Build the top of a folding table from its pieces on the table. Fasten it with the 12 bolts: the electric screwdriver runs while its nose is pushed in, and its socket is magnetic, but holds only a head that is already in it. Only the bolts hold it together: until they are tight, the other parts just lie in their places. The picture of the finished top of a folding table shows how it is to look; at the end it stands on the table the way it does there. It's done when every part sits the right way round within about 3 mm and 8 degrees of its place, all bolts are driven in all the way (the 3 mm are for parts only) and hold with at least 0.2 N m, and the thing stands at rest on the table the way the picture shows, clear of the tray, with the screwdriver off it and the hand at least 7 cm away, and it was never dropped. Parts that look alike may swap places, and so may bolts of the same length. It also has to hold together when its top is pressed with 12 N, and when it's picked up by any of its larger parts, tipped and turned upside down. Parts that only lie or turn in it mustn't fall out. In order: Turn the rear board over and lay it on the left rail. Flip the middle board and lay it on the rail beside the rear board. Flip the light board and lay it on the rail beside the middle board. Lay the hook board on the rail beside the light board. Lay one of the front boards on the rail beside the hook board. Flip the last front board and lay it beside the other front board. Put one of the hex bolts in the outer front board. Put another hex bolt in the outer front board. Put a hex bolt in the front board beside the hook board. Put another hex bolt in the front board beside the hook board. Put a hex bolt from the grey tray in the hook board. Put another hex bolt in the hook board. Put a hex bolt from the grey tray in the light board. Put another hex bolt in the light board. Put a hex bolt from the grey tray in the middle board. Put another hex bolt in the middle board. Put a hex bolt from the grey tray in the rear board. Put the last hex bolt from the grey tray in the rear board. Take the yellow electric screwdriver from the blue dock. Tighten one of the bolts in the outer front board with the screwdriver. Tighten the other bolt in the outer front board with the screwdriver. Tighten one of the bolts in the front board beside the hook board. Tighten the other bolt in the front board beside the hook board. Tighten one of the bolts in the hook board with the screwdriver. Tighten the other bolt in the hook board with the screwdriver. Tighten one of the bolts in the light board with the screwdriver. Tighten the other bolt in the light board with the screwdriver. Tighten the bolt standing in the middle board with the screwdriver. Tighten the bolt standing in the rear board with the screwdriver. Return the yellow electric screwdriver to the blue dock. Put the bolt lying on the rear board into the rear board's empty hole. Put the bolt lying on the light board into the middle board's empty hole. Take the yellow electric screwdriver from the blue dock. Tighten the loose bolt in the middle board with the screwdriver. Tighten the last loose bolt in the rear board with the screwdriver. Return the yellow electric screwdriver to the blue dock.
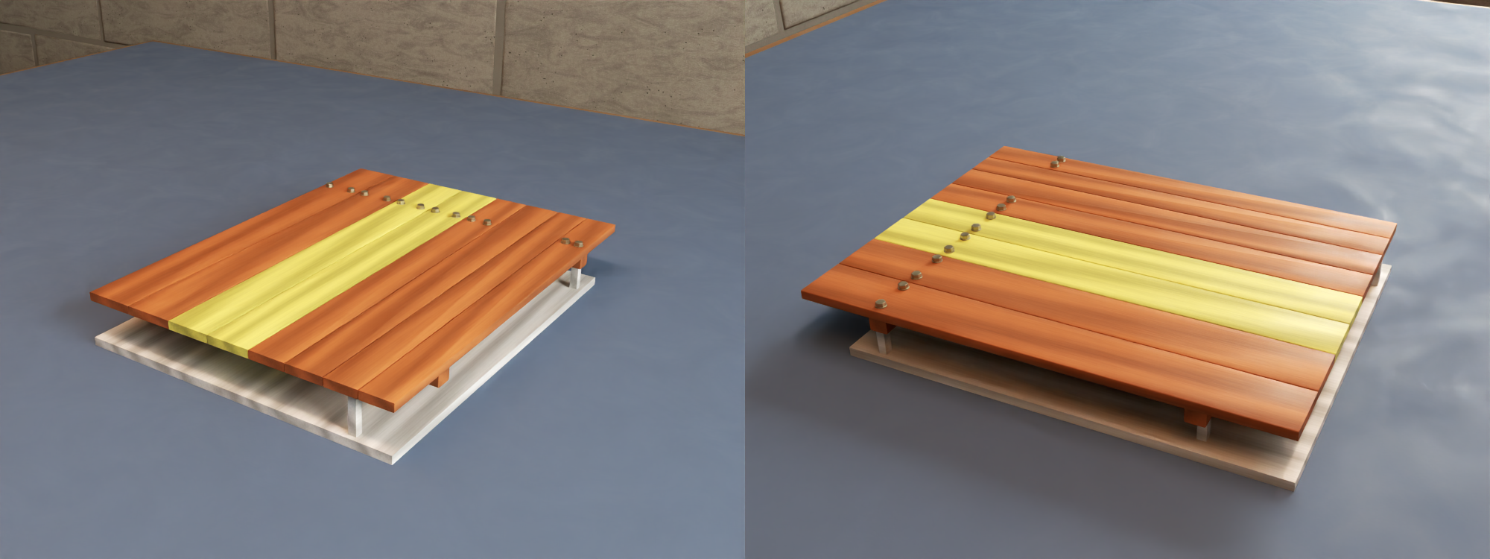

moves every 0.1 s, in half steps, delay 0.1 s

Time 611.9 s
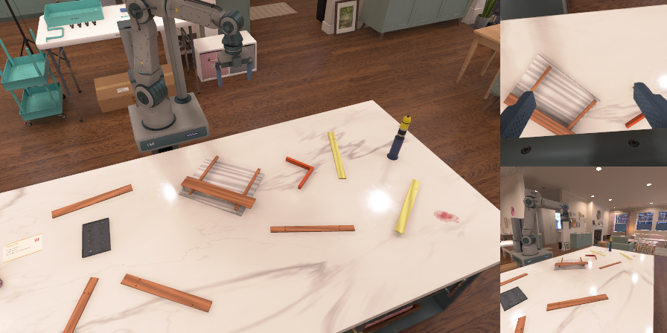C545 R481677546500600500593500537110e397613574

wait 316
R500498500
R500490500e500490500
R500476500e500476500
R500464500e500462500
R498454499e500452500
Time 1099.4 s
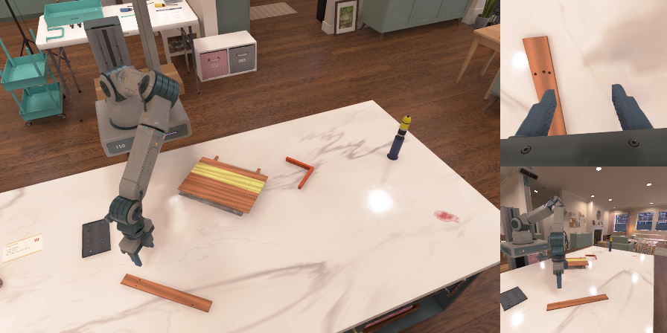C545 R408743391500600499531501595062e430634462

R429516450503498499500
R446522462
R468530478
R489528492
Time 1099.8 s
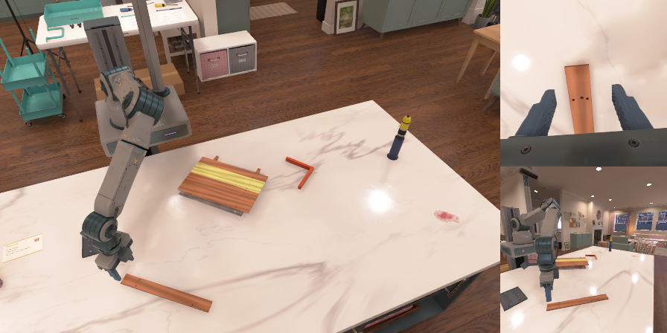C545 R395747382501600501530499595062e420640452

hold
hold
hold
hold
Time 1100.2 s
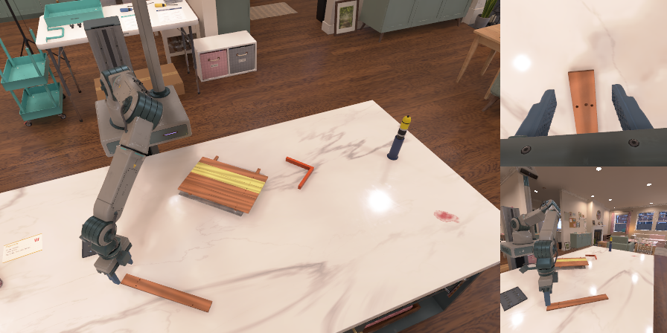C545 R394750382501600500530500595062e419643451

hold
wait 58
R500502500500500500496
R500510500
R498522499500498500496
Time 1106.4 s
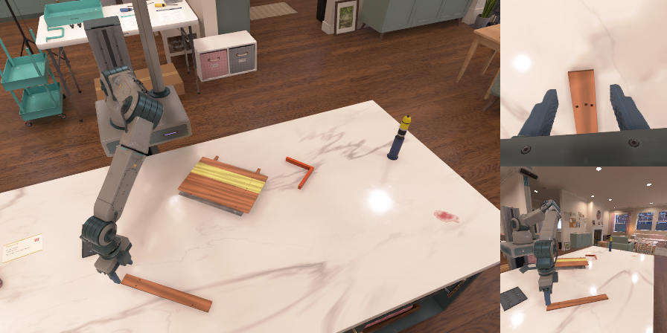C545 R394750382501600500530500595058e419643451

R499534497499498502500
R499542497499498502496
R501538498
R498528499500500500496
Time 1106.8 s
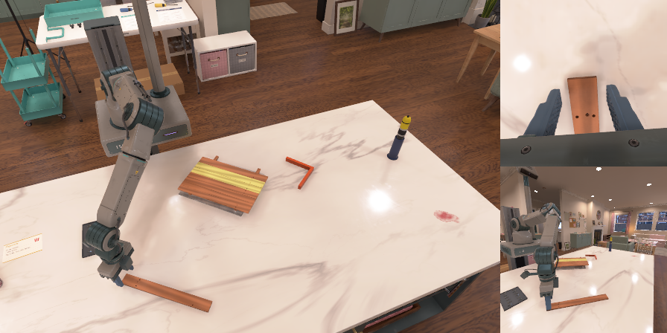C545 R394758381500600500529500596050e419648449

R500518500e494508494
R500516500
hold
hold
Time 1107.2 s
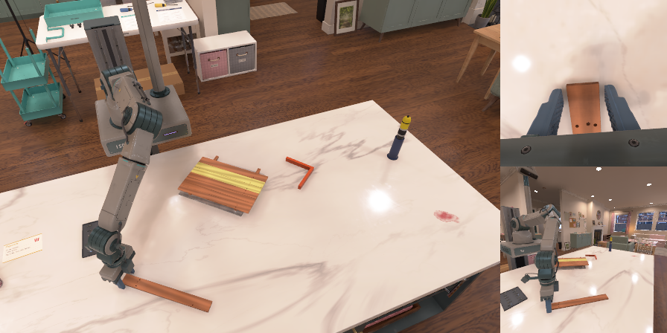C545 R394762381500600500529500596046e418651448

hold
R499500502
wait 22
R500500500500500500497
R500500500500500500509
hold
hold
R500500500500500500497
R500500500500500500496
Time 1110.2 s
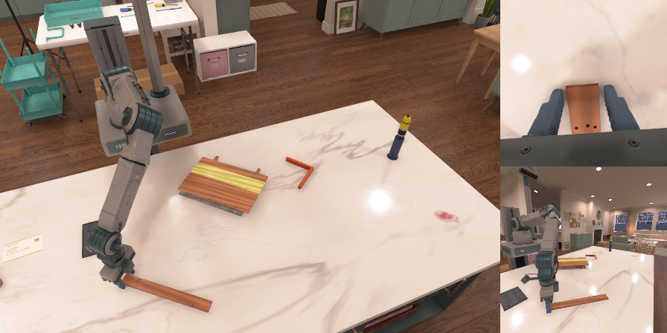C545 R394762381500600500529500596045e418651448

hold
R500500500500500500497
hold
R500500500500500500497
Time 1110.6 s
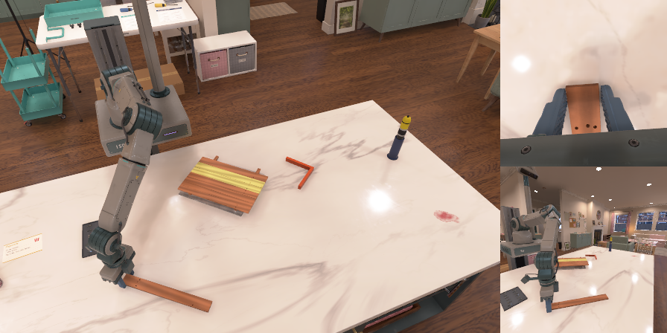C545 R394762381500600500529500596038e418651448

hold
hold
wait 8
R500494500
R501478498
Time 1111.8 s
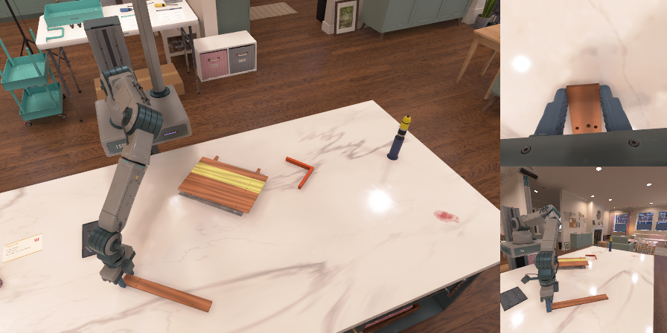C545 R394762381500600500529500596036e418651448

R502462496
R504448497
R508438498
R514428496
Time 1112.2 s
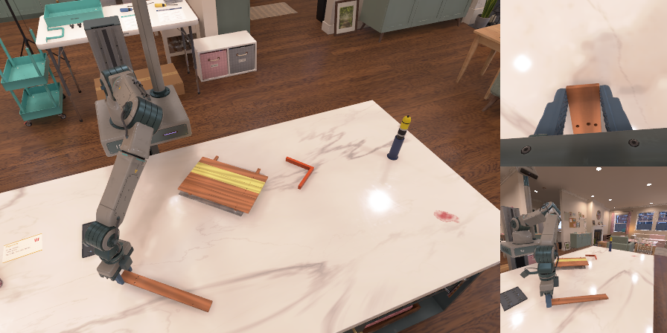C545 R394754381500600500529500596036e418647449

R518420496501500498500
R522412494
R524406493
R527402492
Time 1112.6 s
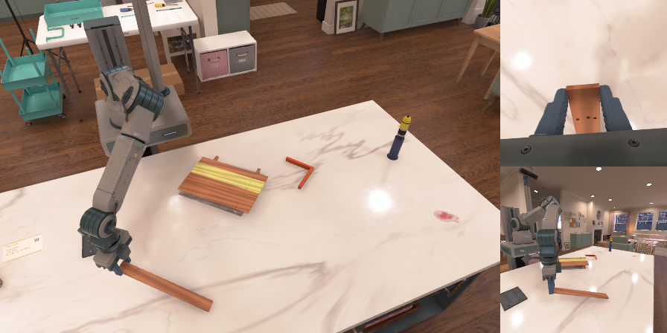C545 R398736380500600500529500596036e420637453

R531404489
R534408487
R543410484
R549412485
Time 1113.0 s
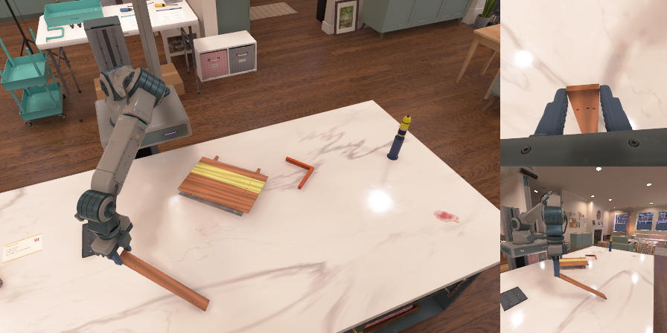C545 R405717377500600500529500596036e422629458

R549414485
R549416485
R550416484
R550416484
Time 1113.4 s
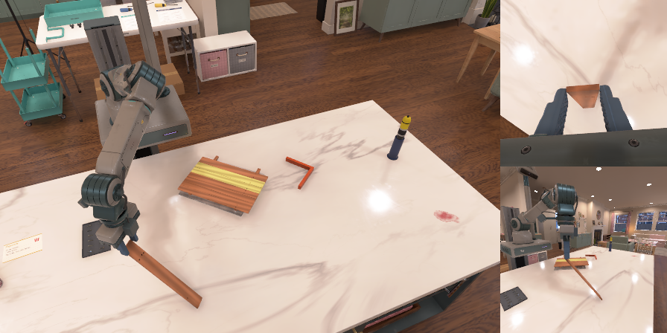C545 R416698374500600500529500596036e422625460

R546426486
R535446489
R522468494
R510486499
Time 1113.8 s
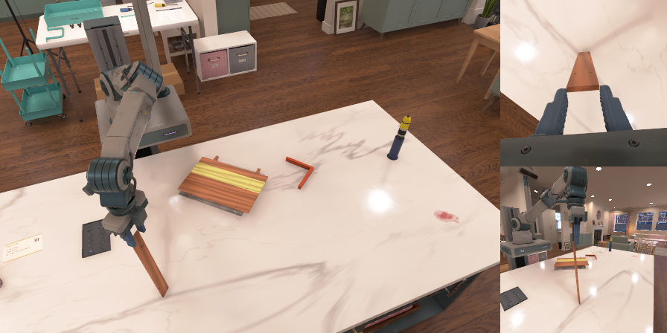C545 R424685372500600500529500596036e420625459

R503496499
hold
hold
hold
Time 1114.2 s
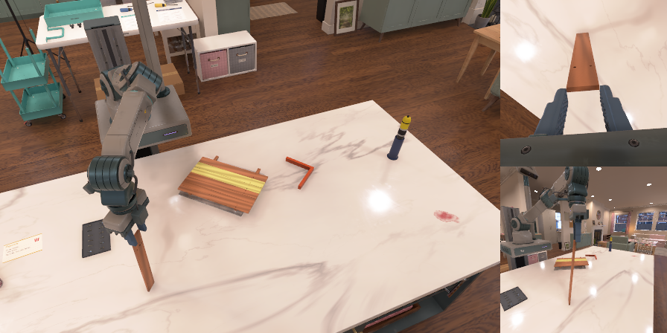C545 R425684371500600500529500596036e420625459

hold
hold
hold
hold
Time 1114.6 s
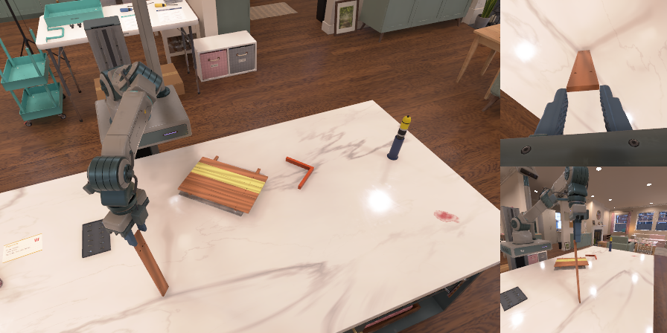C545 R425684371501600500529500596036e420625459

hold
hold
R500498504499500502500
R495494518502496505500
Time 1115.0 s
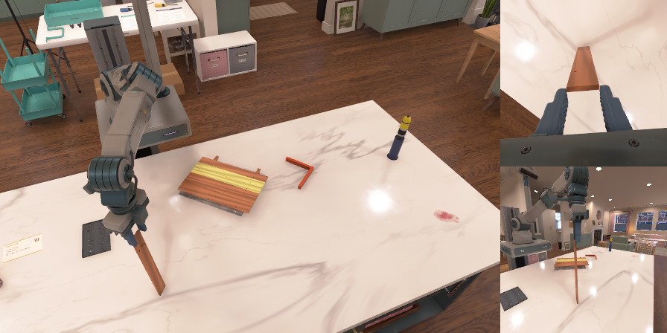C545 R425684371500600500529500596035e420625459

R489490537503490511500e517472532
R479486564506484519500
R476482582505480525500
R476484594504476530500
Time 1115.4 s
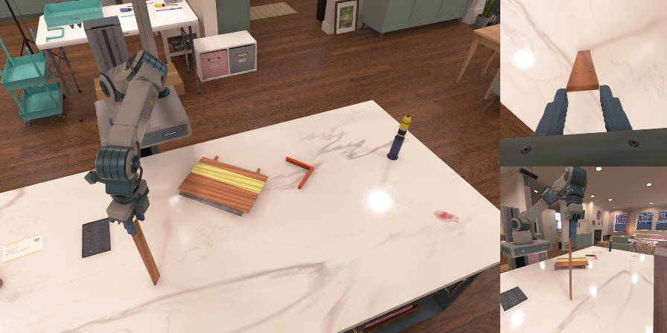C545 R422682381491600502521500598036e424620465

R476494599505476532500e571478595
R476504599505476532500e586508598
R478514595503476531500e589528600
R478522591501474532500e585542603
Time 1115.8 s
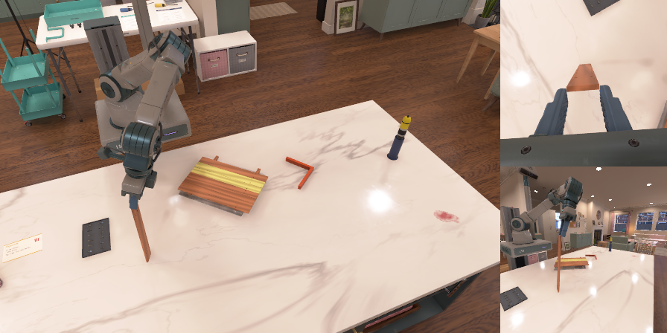C545 R417681401469595501504500600036e438615485

R489526583500476530500e576546600
R521528566498482524500
R554528547499488518500
R580528529
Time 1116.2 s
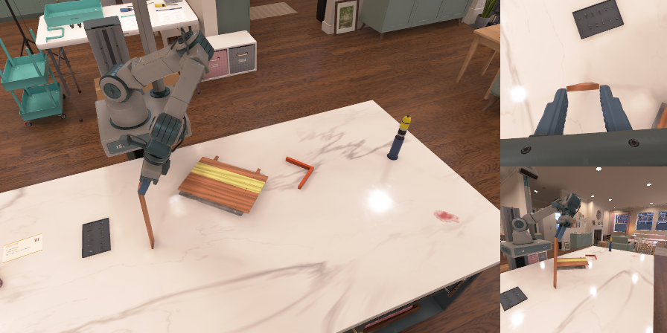C545 R418687417453588495489500599036e453622505

R592528518502498501500
R596528511501500494500
R596530511500502491500
R595534510501502489500
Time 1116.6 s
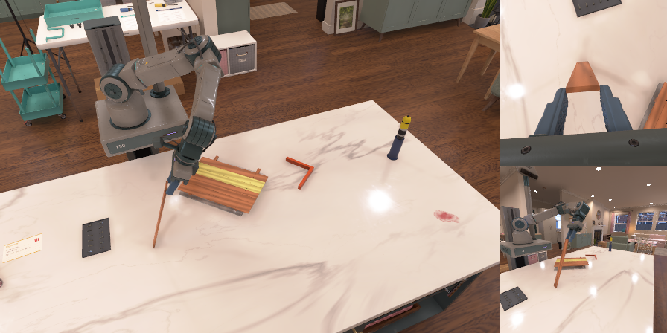C545 R437692420453588494487500599036e458629511

R595540510502500488500
R590546510503500486500
R587552511501500485500
R584558509501500485500
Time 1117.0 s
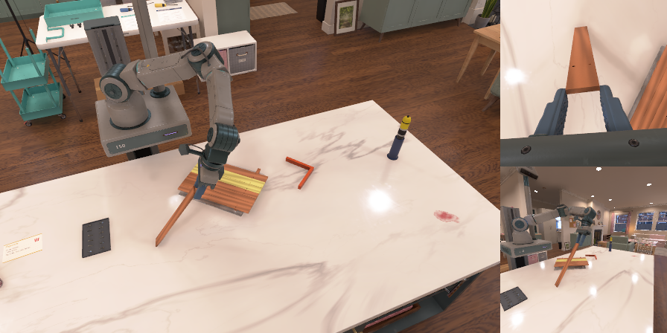C545 R457701423460592496488499599036e460634510

R581562510501500485500
R577568510502500483500
R569572510502498480500
R561578505502500480500
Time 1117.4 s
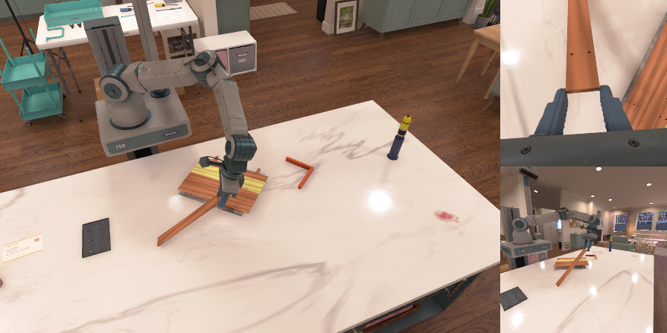C545 R473715425470595497488499599036e462641508

R554584504503500481500
R548588503503500481500
R544588503501500482500
R538590502501500482500
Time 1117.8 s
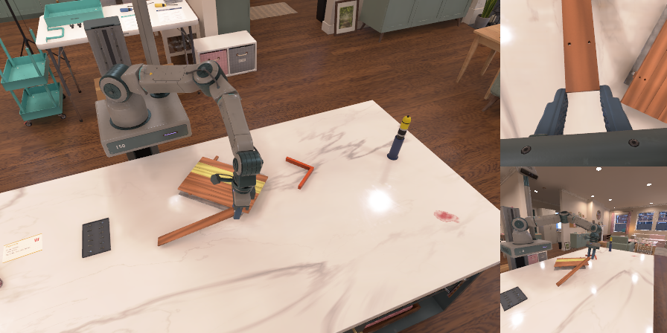C545 R485732426483599499488499599036e463648505

R531588501501500482500
R521576502501500485500
R516560504501500489500
R510546503499500493500
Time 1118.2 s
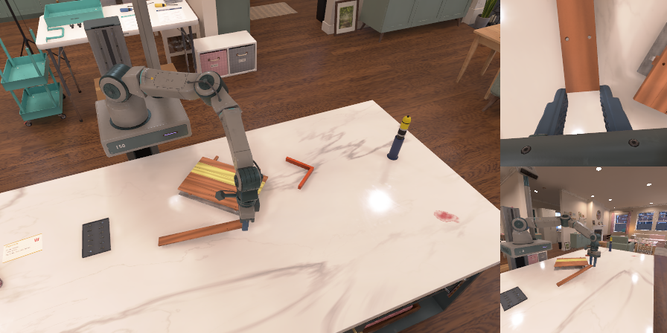C545 R490749427494600500488500599036e463656502

R507538499499500493500
R504532500501500494500
R504530500500500496500
R504528500500500496500
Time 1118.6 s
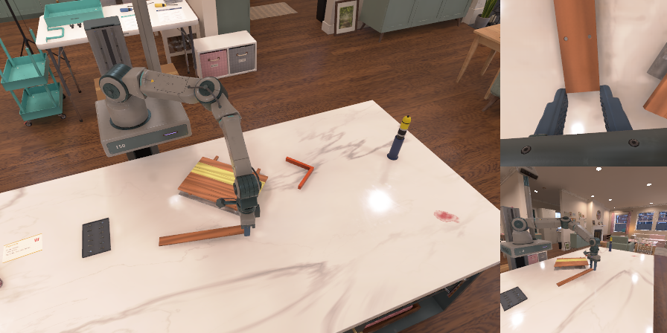C545 R492757427498600500488500599036e463661500

R502524501500500496500
R500514500
hold
hold
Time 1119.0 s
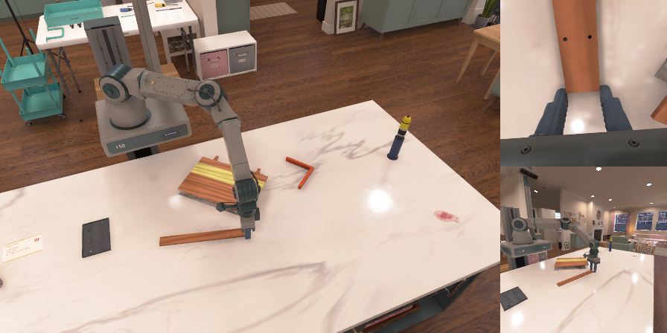C545 R493762427500600500488500599036e463663499

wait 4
R498500499500500500508
hold
hold
hold
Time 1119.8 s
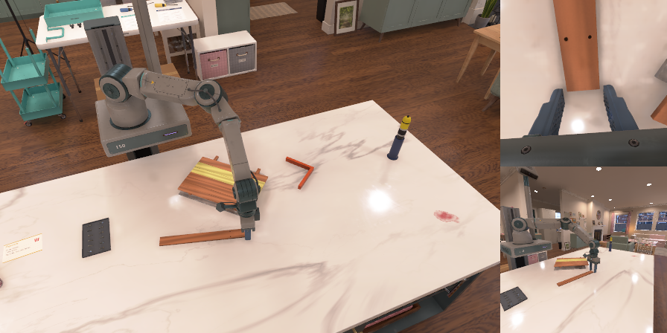C545 R492762427500600500488500599043e463663499

R500494500500500500504
R502484501
R493474501500500500508
R474468497
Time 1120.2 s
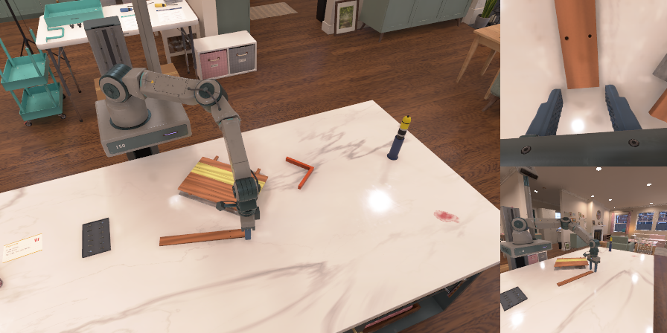C545 R493760427500600500488500599056e463662500

R454470493
R432480491
R421492491
R418498492
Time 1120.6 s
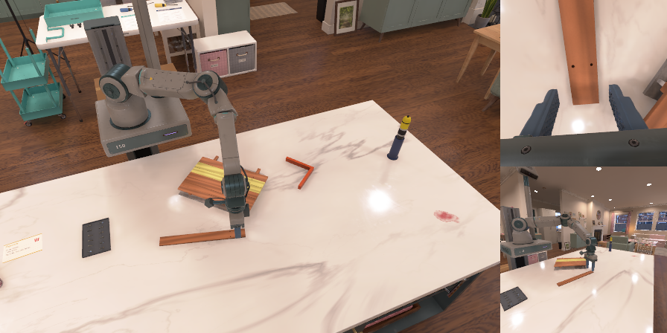C545 R481755425501600500488500599055e462655501

R430498494
R448498495
R471498496
R488500498
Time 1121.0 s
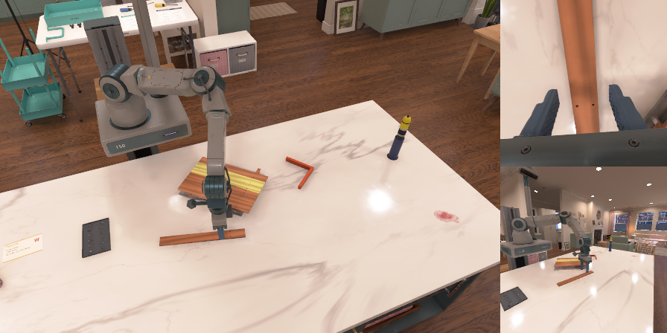C545 R469754424501600500488500599055e461650499

hold
hold
hold
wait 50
R498498499500500500497
